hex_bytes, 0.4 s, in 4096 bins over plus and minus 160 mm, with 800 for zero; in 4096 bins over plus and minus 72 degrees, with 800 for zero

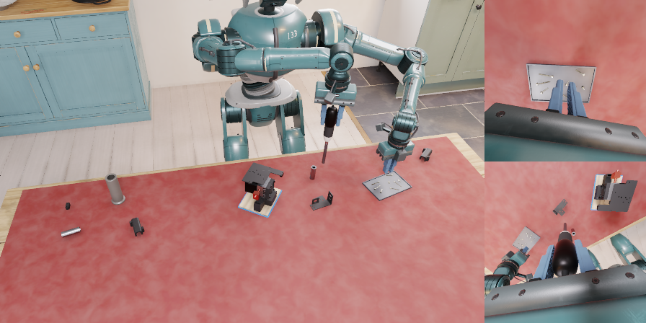R 255 704 943, 0 100 1, -99 0 17, 34. L 509 967 1007, 0 100 2, 97 0 26, 10. Base. Camera 1029, -1 68 74, 100 1 0

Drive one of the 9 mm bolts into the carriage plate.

800800800800800800FF87BB88D8F07FA8069C7E92800800800
